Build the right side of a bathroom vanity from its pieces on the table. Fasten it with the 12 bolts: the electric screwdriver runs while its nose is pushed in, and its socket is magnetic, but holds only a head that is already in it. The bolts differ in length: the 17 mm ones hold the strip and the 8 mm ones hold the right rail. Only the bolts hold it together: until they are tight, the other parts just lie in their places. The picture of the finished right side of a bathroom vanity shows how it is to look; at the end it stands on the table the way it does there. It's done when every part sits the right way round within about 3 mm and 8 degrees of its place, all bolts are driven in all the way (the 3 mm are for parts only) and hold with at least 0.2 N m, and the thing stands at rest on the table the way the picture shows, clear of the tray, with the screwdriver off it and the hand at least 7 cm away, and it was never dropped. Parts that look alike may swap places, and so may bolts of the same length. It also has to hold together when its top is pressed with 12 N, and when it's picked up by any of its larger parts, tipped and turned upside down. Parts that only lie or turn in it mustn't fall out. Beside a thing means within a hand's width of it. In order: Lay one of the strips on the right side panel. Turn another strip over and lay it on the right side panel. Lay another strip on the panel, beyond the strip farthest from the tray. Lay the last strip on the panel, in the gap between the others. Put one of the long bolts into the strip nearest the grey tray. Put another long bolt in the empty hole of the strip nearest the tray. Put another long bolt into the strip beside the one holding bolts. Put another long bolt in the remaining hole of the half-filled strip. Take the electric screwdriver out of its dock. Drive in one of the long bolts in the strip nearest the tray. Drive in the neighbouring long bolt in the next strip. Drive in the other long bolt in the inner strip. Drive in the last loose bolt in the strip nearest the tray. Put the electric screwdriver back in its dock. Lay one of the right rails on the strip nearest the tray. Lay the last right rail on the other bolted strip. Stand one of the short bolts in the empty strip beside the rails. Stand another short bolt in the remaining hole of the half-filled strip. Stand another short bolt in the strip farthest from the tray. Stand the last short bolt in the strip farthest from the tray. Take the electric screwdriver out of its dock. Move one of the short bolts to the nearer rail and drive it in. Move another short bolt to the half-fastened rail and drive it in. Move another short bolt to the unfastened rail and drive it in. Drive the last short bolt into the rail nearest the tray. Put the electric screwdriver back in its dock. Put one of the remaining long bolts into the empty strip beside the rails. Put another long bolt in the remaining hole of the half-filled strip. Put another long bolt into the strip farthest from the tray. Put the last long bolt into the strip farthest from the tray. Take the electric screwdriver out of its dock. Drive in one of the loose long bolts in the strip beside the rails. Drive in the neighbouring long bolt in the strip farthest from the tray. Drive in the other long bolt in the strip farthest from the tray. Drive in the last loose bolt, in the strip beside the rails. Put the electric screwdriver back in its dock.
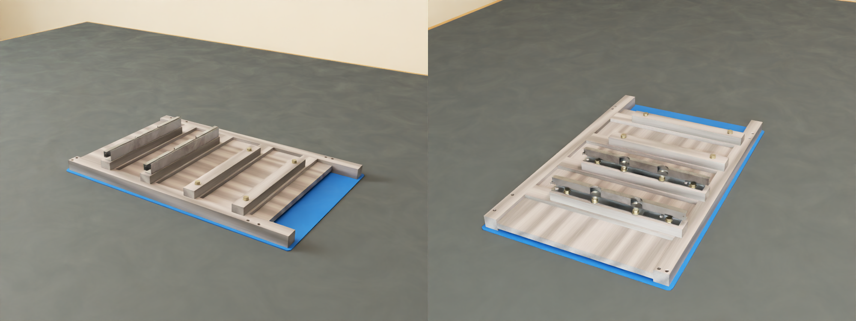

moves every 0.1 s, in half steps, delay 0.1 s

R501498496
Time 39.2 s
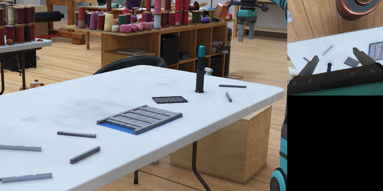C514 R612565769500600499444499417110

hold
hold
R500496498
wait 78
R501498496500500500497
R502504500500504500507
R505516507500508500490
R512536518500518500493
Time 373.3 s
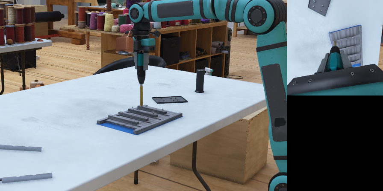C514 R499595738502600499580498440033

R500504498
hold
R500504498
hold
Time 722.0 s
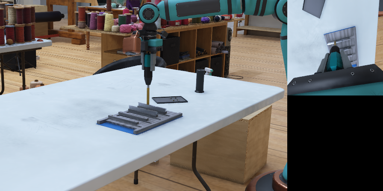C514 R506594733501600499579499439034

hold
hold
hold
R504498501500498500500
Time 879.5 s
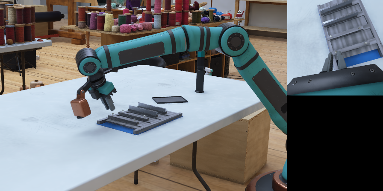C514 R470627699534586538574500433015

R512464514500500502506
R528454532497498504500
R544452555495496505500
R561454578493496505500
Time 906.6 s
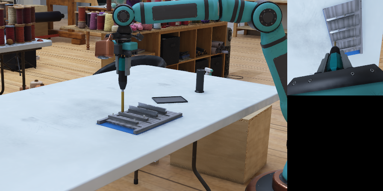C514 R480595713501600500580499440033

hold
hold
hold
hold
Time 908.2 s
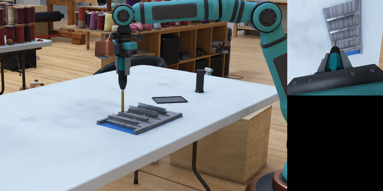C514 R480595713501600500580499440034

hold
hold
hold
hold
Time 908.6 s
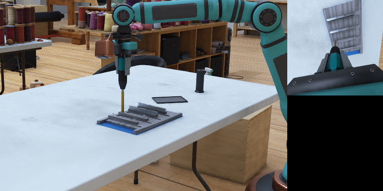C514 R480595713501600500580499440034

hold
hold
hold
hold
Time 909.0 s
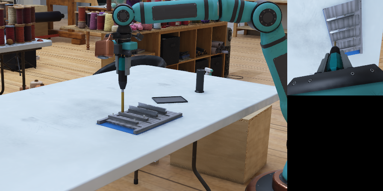C514 R480595713501600500580499440034

hold
R504498501
R504496501
R504496501500496500500
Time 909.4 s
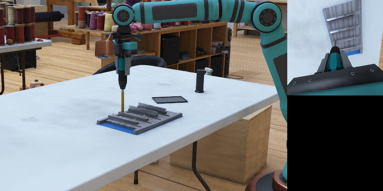C514 R480595713501600500580499440034

R502494502500494500500
R502492502500494500500
R502486500
R504482501
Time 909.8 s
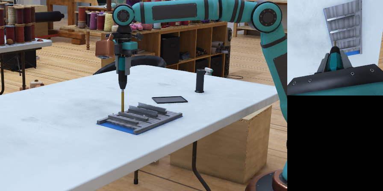C514 R480595713501600500582499442034

R504478501
hold
hold
hold
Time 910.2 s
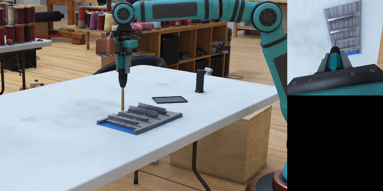C514 R480593713501600500582499443034

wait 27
R502488500
R502478498
R495472491
R484474473
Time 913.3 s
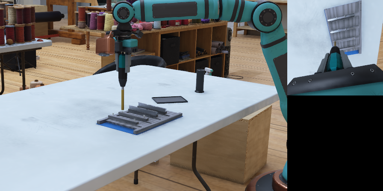C514 R480592713501600500582499443034

R470480455500502500500
R460486442500504500500
R457490437
R462492444500504500500
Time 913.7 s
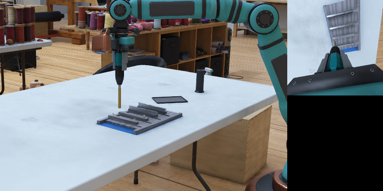C514 R476589707501600500582499442034

R469494453
R479494467
R487496480
hold
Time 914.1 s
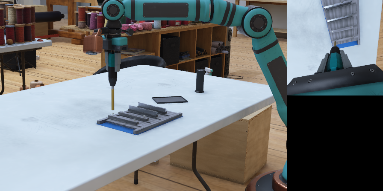C514 R471589699501600501581499441034

R499494496
hold
hold
hold
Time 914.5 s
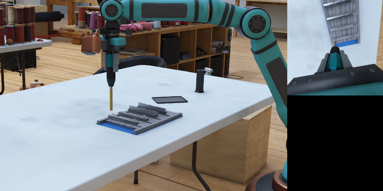C514 R470589698501600500581499441034

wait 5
R504494501500502500500
hold
hold
hold
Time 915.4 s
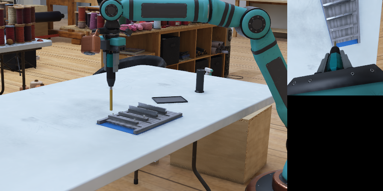C514 R470589698501600500580499440034

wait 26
R504496503
R507502507
R510506512
R512510512
R511508510
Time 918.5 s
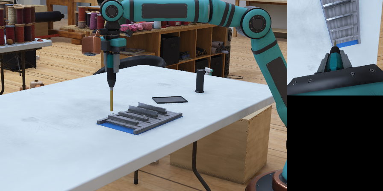C514 R470590699501600500580499440034

R507504507
hold
hold
hold
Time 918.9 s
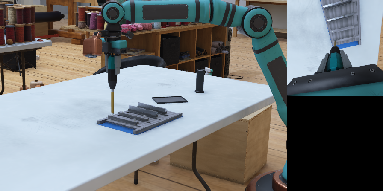C514 R471592700501600500580499440034

hold
R504494501
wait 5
R504498501
R504502501
R504504501
R502502500
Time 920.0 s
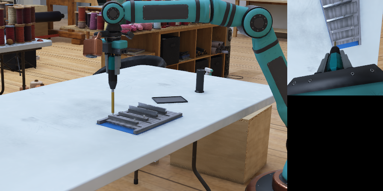C514 R471592700501600500580499440034

R502500500
R502500500
hold
R502500500
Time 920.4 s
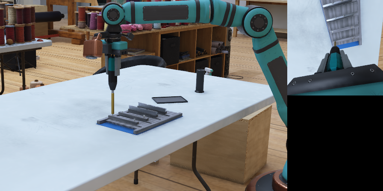C514 R471593700501600500580499440034

hold
hold
R500502500
hold
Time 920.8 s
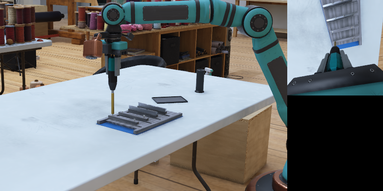C514 R471593700501600500580499440034

hold
hold
hold
hold
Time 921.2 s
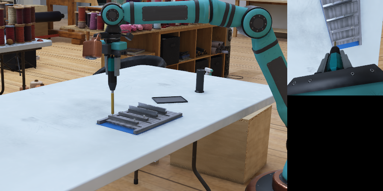C514 R471593700502600501580499440034

R502502500
hold
hold
hold
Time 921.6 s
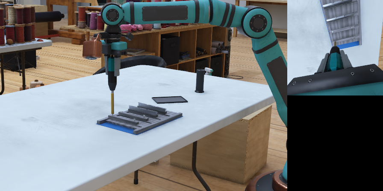C514 R471593700502600500580499440034

R502502500
hold
hold
R502502500
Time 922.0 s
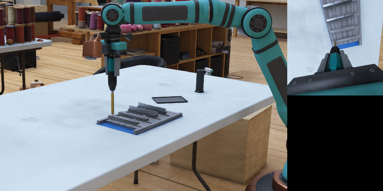C514 R471594700502600501580499440034

hold
hold
R502502500
hold
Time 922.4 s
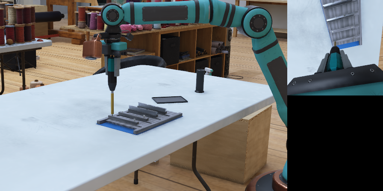C514 R471594700501600501580499440034

hold
R504502501
hold
R504502501
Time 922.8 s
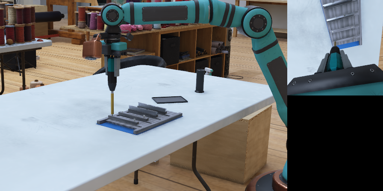C514 R471594700501600501580499440034

hold
R502502500
hold
R502502500
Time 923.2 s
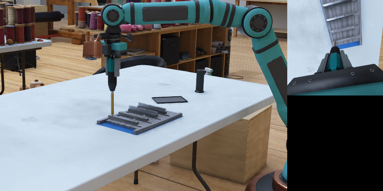C514 R471594700501600500580499440034

hold
R502504500
hold
hold
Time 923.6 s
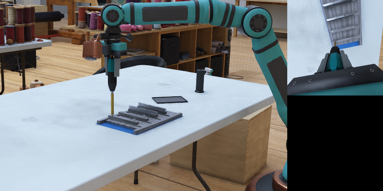C514 R471594700501600501580499440034

hold
hold
hold
hold
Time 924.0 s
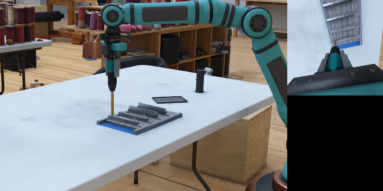C514 R471594700501600501580499440034

R502504500
hold
hold
hold
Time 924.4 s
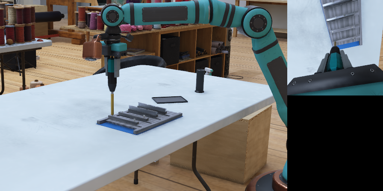C514 R471595700501600501580499440034

hold
R504502501
hold
hold
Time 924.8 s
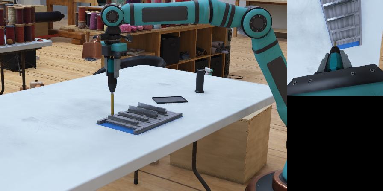C514 R471595700501600501580499440034

hold
R502502500
hold
R502504500
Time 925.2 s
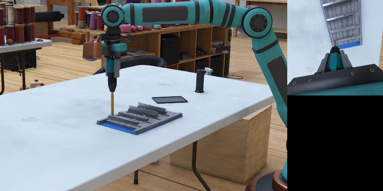C514 R471595700501600500580499440034

hold
hold
hold
hold
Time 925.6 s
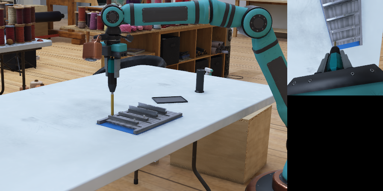C514 R471595700501600500580499440034

R504504501
hold
hold
hold
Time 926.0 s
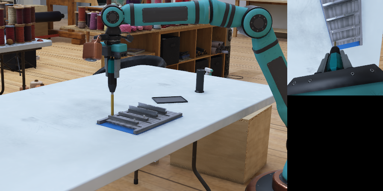C514 R471595700501600500580499440034

R502504500
hold
hold
hold
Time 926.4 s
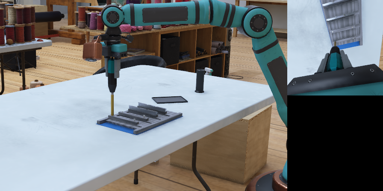C514 R471595700501600500580499440034

hold
hold
hold
hold
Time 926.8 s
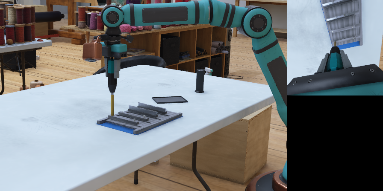C514 R471596700501600500580499440034

hold
hold
hold
hold
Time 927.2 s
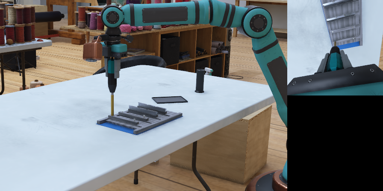C514 R471596700501600501581499441034

R502500500
R502496500
R502494500
R504492501
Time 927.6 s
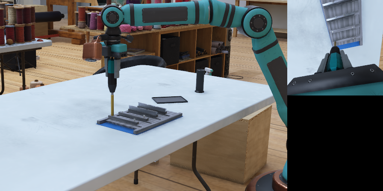C514 R471595700501600500580499440034

hold
hold
hold
hold
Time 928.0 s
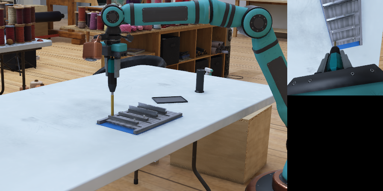C514 R471595700501600500580499440034

hold
hold
hold
hold
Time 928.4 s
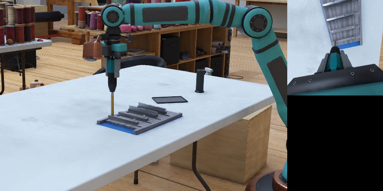C514 R471595700501600500580499440034

hold
hold
hold
hold
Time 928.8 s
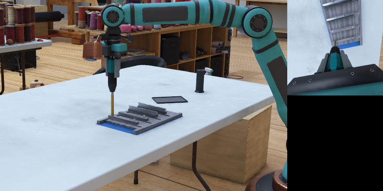C514 R471595700501600500580499440034

hold
hold
R502496500500496500500
R502494500500492500500
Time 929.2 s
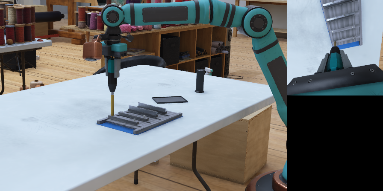C514 R471595700501600500580499440034

R502492500
R502488500
R502484500
R502478500
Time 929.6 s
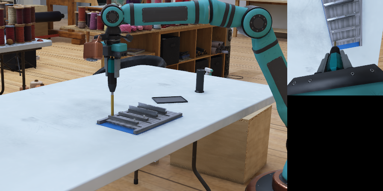C514 R471595700502600501582499443034

hold
hold
hold
hold
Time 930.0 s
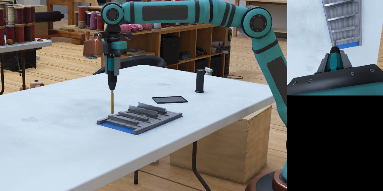C514 R471593700501600500582499443034

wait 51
R504492501
R504484501
R507474497
R520472485
R539476467
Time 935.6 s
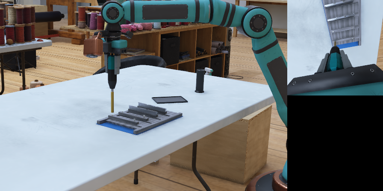C514 R471591700501600500582499443034

R556484452500502502500
R567490443
R572492440498504500500
R572494440498504500500
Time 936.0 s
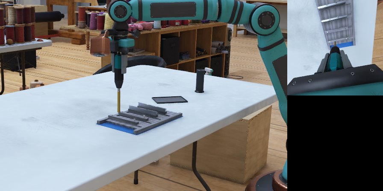C514 R479589693501600501582500442034

R565494443
R558494450500502500500
R544492462500502500500
R532494472
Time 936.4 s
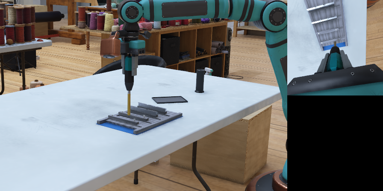C514 R489589684501600500581499441034

R520494485
hold
hold
hold
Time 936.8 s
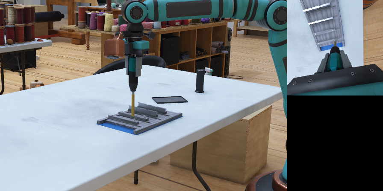C514 R492589682501600500580499440034

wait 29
R504496503
R505498505
R509500509
R510502512
R510504512
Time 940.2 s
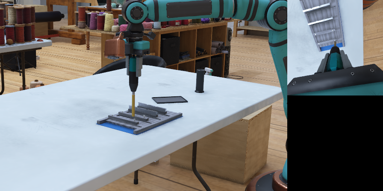C514 R492590682501600500580499440034

R509506509
R505508505
hold
hold
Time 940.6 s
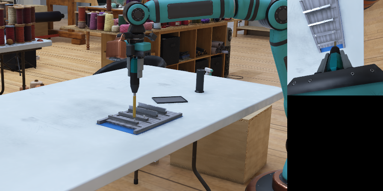C514 R493591684501600500580499440034

hold
R504494501
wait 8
R502498500
R502500500
R502502500
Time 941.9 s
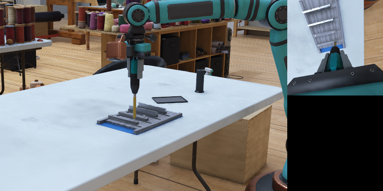C514 R493592684501600500580499440034

R504502501
R504502501
R504502501
hold
